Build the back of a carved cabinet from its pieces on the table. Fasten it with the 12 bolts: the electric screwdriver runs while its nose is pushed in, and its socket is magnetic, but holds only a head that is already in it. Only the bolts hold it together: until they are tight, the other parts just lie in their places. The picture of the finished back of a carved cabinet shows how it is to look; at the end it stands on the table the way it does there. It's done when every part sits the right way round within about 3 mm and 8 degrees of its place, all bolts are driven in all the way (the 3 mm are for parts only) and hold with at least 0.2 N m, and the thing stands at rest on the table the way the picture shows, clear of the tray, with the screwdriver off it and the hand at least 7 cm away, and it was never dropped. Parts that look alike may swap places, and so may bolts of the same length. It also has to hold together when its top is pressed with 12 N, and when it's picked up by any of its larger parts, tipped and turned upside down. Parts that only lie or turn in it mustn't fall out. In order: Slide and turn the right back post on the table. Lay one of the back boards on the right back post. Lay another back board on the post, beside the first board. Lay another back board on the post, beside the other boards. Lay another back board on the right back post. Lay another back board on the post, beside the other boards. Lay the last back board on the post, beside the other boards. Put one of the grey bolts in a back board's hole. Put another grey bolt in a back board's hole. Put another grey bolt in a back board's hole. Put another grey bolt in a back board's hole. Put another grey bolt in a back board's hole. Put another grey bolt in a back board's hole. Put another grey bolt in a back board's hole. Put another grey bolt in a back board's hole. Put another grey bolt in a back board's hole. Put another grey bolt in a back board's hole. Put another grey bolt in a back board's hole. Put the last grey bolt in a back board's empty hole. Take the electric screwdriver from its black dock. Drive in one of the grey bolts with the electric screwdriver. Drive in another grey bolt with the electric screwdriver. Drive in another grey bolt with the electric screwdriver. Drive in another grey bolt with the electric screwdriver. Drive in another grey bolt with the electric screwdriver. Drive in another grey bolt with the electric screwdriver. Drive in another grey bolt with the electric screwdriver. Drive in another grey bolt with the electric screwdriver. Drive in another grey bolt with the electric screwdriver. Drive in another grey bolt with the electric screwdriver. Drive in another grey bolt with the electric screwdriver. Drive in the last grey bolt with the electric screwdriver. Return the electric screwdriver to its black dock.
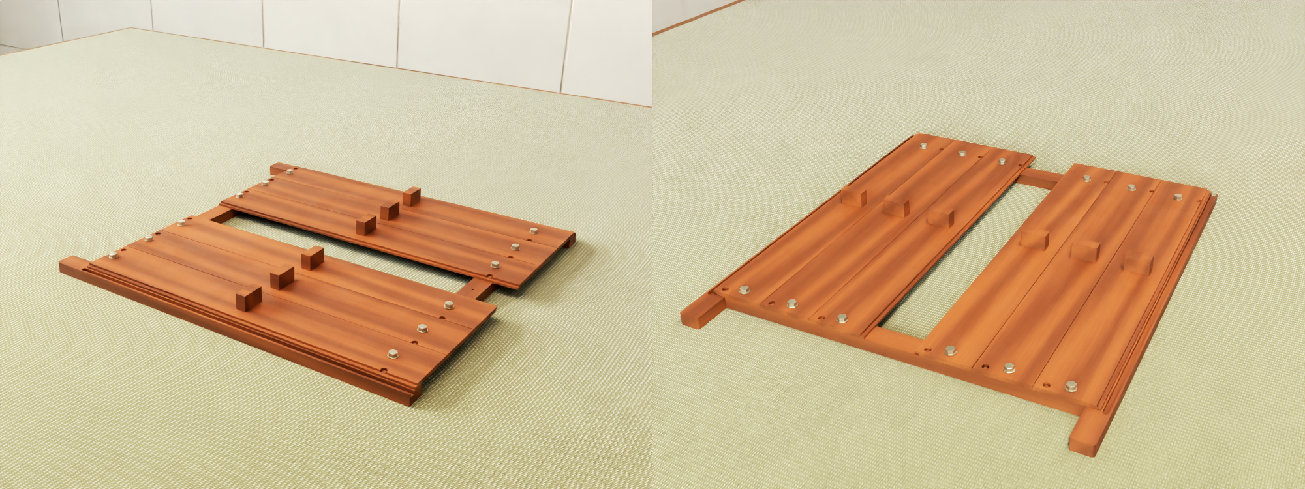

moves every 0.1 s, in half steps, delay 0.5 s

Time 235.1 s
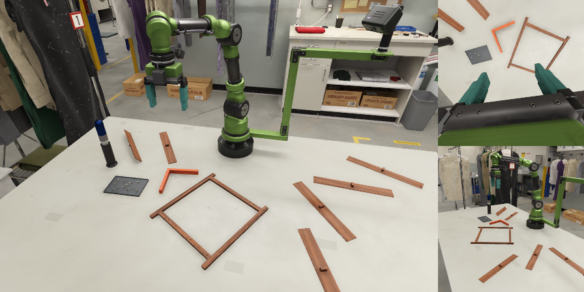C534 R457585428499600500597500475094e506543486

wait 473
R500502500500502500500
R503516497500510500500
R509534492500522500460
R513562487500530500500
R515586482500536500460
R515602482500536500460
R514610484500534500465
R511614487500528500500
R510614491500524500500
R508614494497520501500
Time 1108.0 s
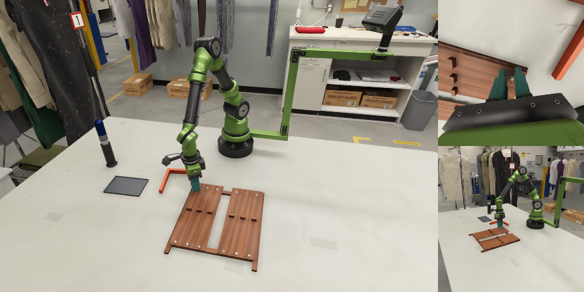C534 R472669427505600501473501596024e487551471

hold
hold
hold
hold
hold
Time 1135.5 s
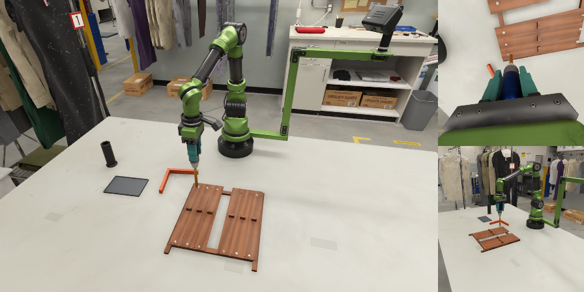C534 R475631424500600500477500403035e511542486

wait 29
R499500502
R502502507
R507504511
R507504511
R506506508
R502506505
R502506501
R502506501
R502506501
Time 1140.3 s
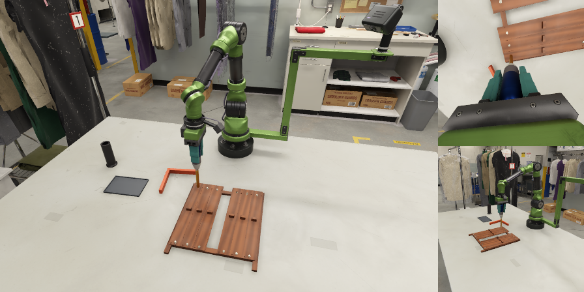C534 R476635427499600500477500403035e511542487

R503518503
hold
R502518505
R502520505
hold
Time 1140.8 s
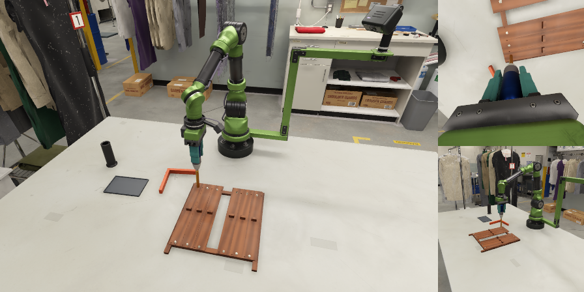C534 R476635427499600500477500403035e511542487

R502522505
hold
R504522506
R504524506
hold
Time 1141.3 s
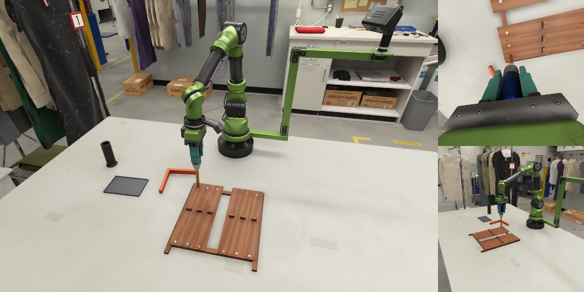C534 R476635427499600499477499403035e511542487

hold
R502520505
hold
hold
hold
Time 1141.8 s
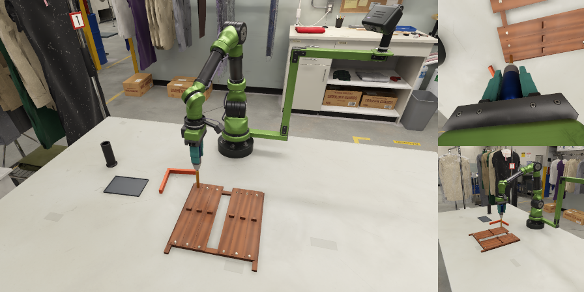C534 R476635427499600499477499403035e511542488

hold
hold
hold
hold
R504520506
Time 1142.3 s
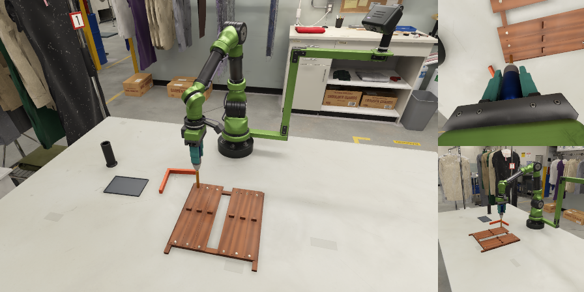C534 R476635427499600499477499403035e511542488

hold
R505518504501502498490
R505518504501502496490
R505518504501502496490
hold
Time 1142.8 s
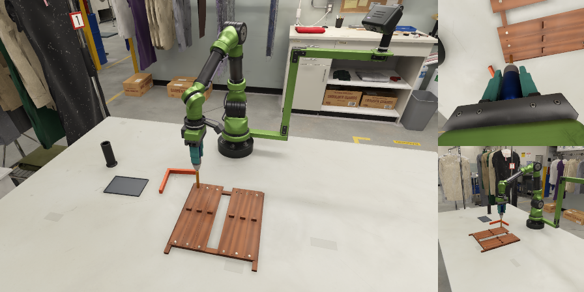C534 R476636427499600499478499403034e511542487

hold
hold
hold
hold
hold
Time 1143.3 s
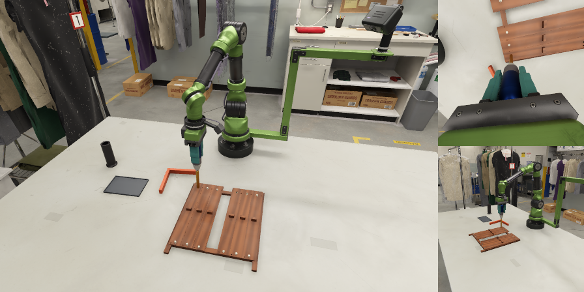C534 R476636428498600499477499403034e511542488

hold
hold
hold
hold
hold
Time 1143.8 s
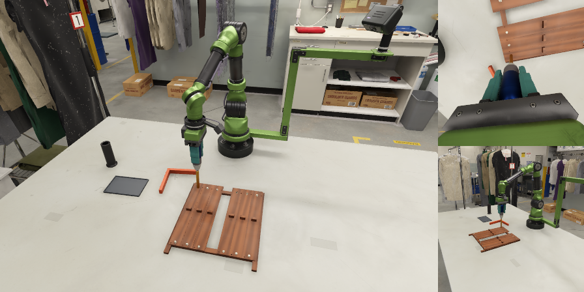C534 R476636428498600499477499403034e511542488

hold
hold
hold
hold
hold
hold
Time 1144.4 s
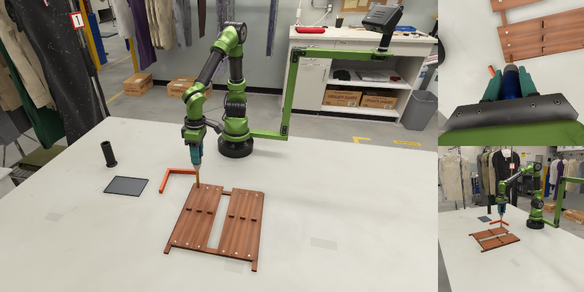C534 R476636428498600499477499403034e511542488

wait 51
R501514503
R498500499
R497490490507500498500
R501494479516500503500
R505500466523500506500
R508502458531500509500e489522422
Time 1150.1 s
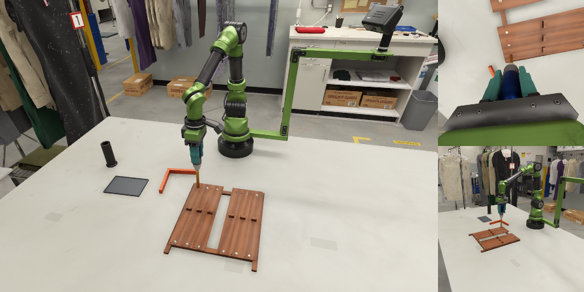C534 R476636428498600499477499403034e511542488

R509506455533500507500
R509510455533500507500
R511512455533500509500
R511514455533498509500
R509512463529500508500
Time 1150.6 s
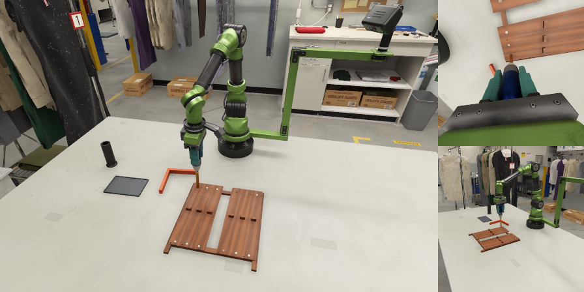C534 R476635424497599511477510403034e510544479

R505502480516500503500
R501490496
R499482502
R500476506496500499500
R504468514484500497500
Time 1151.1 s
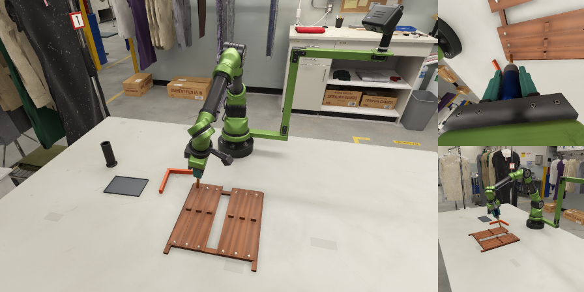C534 R479637412489590542475539411034e509555454

R506464525469500491500
R511466536456502487500
R512474540450502485500
R510482537454500486500
R508492532463500490500
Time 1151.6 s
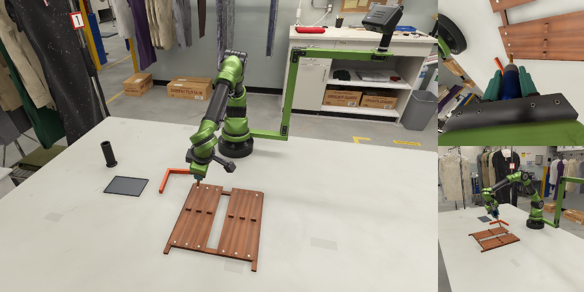C534 R480635410489587547474544414034e509557451

R507504523475500493500
R504510514487500495500
R502506505494500498500
hold
hold
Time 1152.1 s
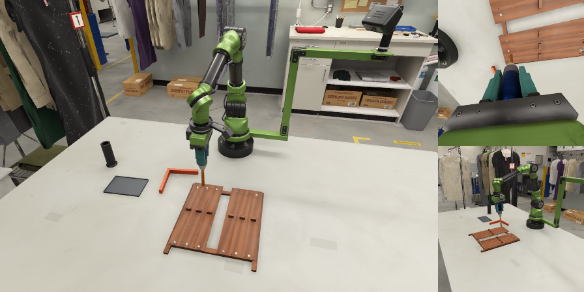C534 R482628419499599511477511403034e511544479

hold
hold
hold
hold
hold
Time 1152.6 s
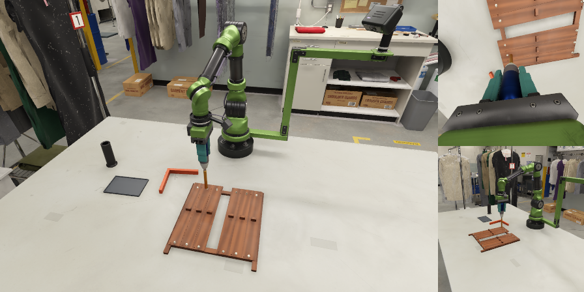C534 R483630422502600498477499403034e512542488

hold
hold
hold
hold
hold
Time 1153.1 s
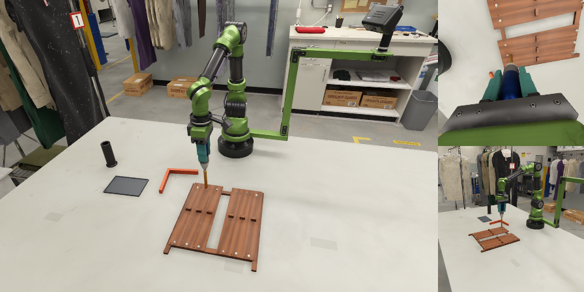C534 R483630422502600499477499403034e512542488

hold
hold
hold
hold
hold
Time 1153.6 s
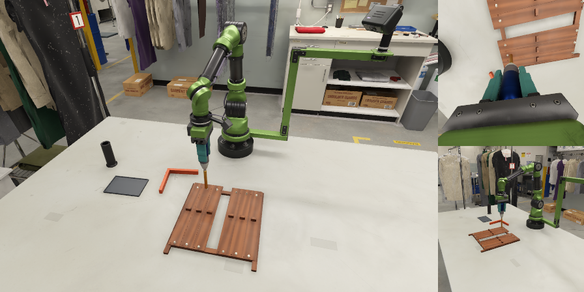C534 R483630422502600499477499403034e512542488

hold
hold
hold
hold
hold
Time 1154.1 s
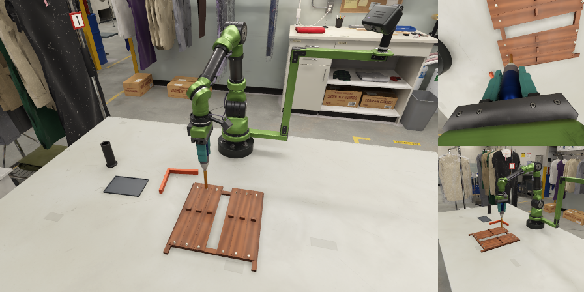C534 R483630422502600499477499403034e512542488

hold
hold
hold
hold
hold
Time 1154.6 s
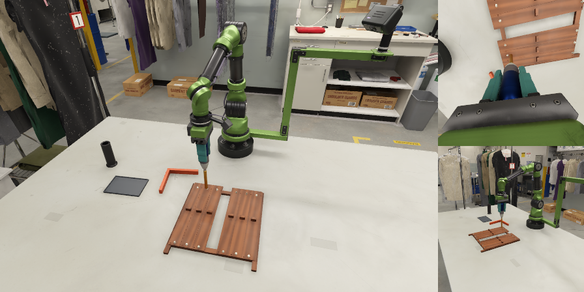C534 R483630422502600499477499403034e512542488

hold
hold
hold
hold
hold
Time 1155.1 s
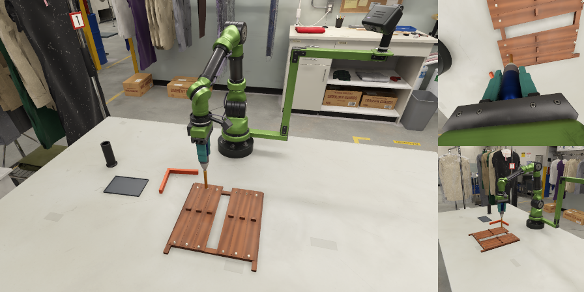C534 R483630422502600499477499403034e512542488

hold
hold
hold
hold
hold
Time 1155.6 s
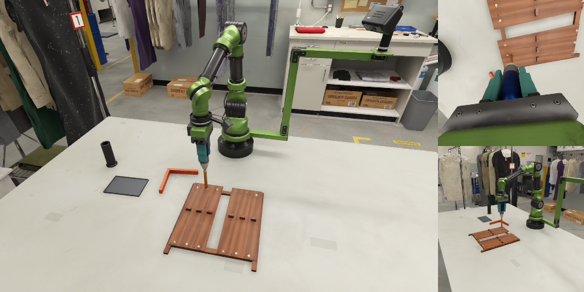C534 R483630422502600499477499403034e512542488

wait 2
R502502507
R503506516
R502508518
R502508513
R501508509
R501508503
R500506500
R501504503
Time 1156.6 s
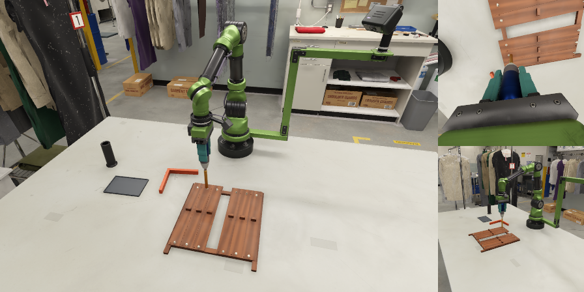C534 R484631423502600499477499403034e512542489

R501504503
R501508503
R501512503
R501512503
R501512503
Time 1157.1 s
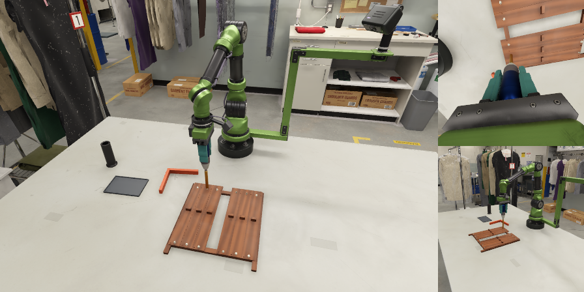C534 R484633425502600499477499403034e512542489

R503512503
R506514502
hold
R501510503
R501512503
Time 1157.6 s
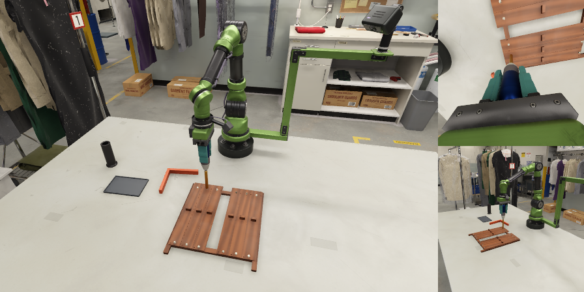C534 R484634426501600498477498403034e512542490

hold
R503512503
hold
R503514503
hold
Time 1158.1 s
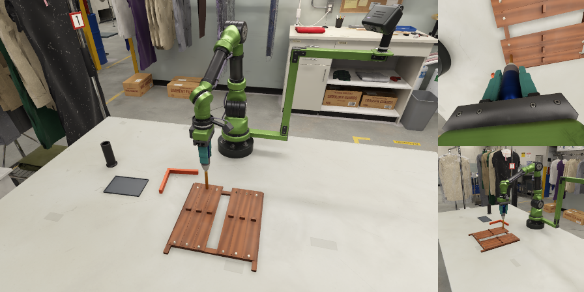C534 R484635426502600498477498403034e512542490

hold
R503514503
R502514505
R502516505
hold
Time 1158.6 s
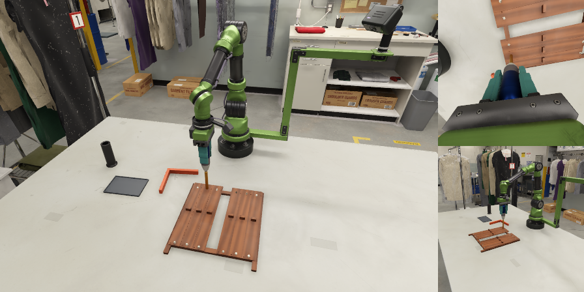C534 R484635426502600498477498403034e512542489

hold
hold
R503516503
hold
hold
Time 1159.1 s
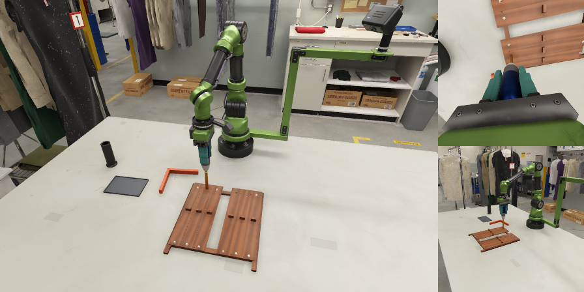C534 R484635426502600497477498403034e512542490

hold
R502516505
hold
hold
R503516503
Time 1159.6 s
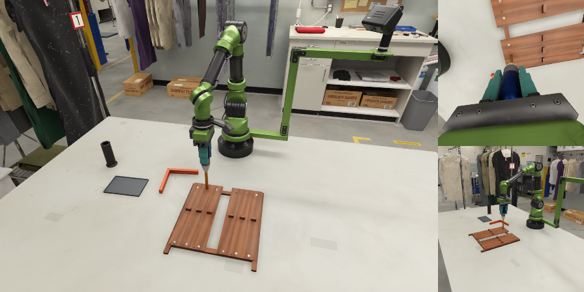C534 R484635426502600498477498403034e512542489

hold
hold
hold
hold
hold
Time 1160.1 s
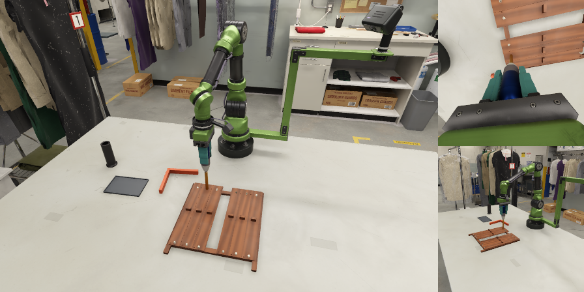C534 R484636426502600497477498403034e512542490

hold
hold
hold
hold
hold
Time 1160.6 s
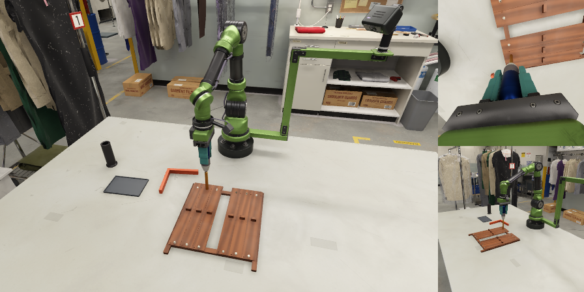C534 R484636426501600498477498403034e512542489

hold
hold
hold
hold
hold
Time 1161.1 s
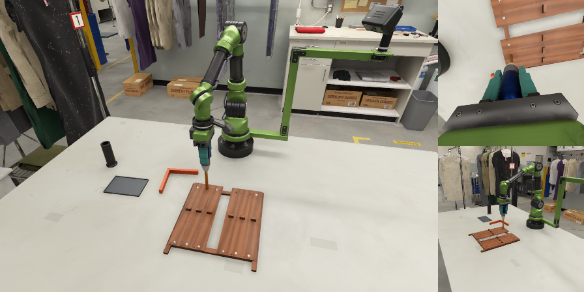C534 R484636426501600498477498403034e512542489

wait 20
R502514505
R499504502
R499494497505500498500
R501496484515500501500
R505502472524500504500
R507504462529500508500
R509504456533500509500e488526411
R512508453535500510500
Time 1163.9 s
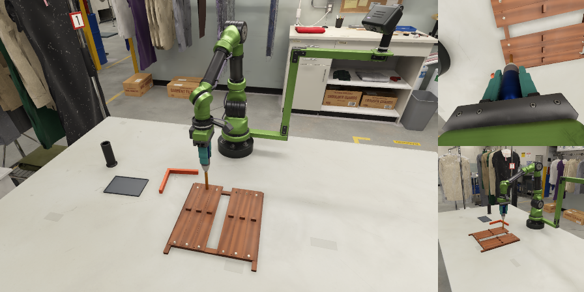C534 R484635426502600498477498403034e512542489

R511512455533500507500
R511516455533500507500
R508514458531500509500
R505506474519500507500
R501494492
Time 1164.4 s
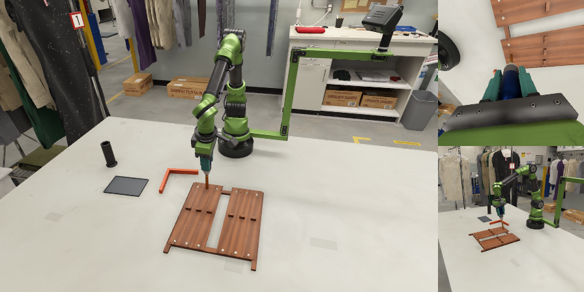C534 R485635417497597524477523405034e510546472

R501484498
R501478503498500499500
R505472510489500496500
R507468522475500493500
R512470532459500490500
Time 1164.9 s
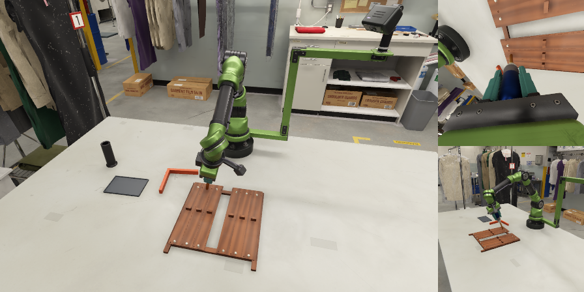C534 R488638408491587548474544414034e510558450

R516476539451500489500
R515484537453500490500
R514490532461500491500
R509500524475500493500
R506508515484500497500
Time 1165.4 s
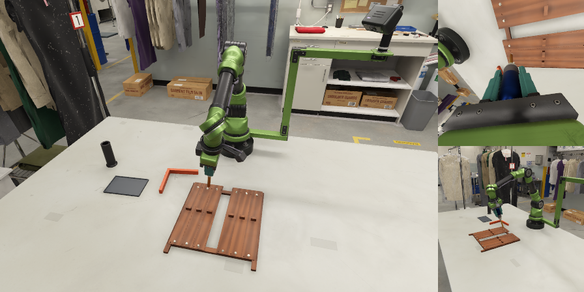C534 R489632411494593535476533409034e510552458

R502508507
R501502503498500499500
R500498500
hold
hold
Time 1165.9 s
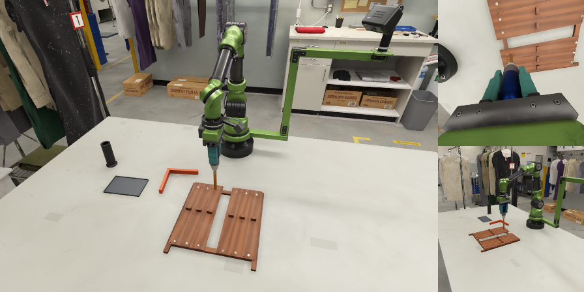C534 R492630419501600501478501403034e512542486

hold
hold
hold
hold
hold
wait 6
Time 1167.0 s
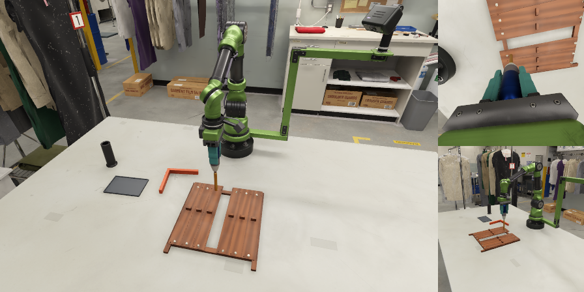C534 R492631420502600499478500403034e513542488

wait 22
R501498503
R502500511
R502502518
R502504518
R502504513
R502506507
R501506503
R501504503
R501504503
R501506503
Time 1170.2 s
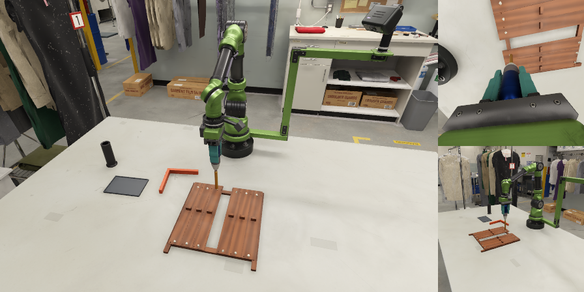C534 R493632423502600499478499403034e513542490

R501510503
R501512503
R501512503
R501512503
R501512503
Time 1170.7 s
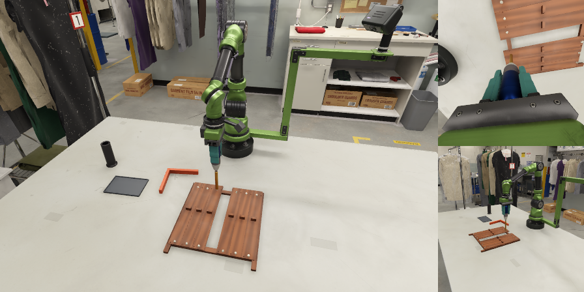C534 R493633424502600499477499403034e513542491

R501512504
hold
hold
R501512503
hold
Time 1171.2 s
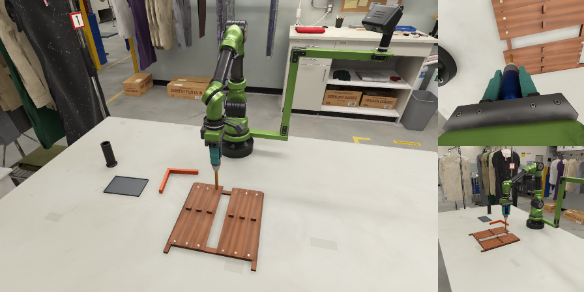C534 R493634424502600498478499403034e513542491

hold
hold
R501512504
hold
R501512504
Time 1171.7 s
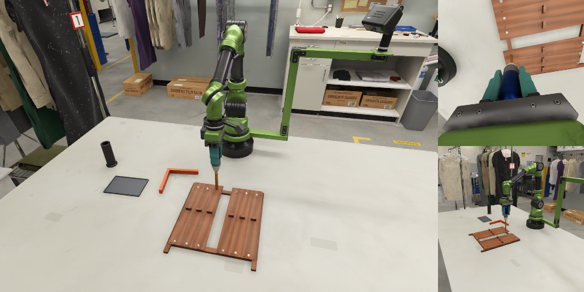C534 R493635424502600498478499403034e513542491

hold
R501514503
hold
hold
hold
